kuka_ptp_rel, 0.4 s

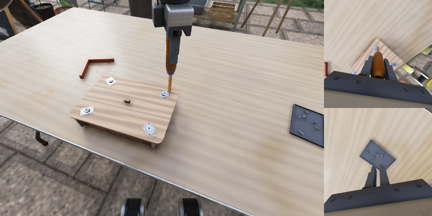R joints 65 85 -60 90 -92 95 76, 383 -514 129, 0 1 -100, -95 -31 0, 10. L joints 107 6 -94 74 -73 93 -12, 461 -26 220, 0 0 -100, -99 -17 0, 30. Torso joints 329. Base. Head 0 52. Camera 115 0 435, 62 0 -79, 0 -100 0

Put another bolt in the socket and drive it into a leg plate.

R: PTP_REL {A1 -5.71, A2 -0.34, A3 -3.21, A4 -0.82, A5 -0.56, A6 -8.92, A7 -0.41}
L: GRIP(0.4)
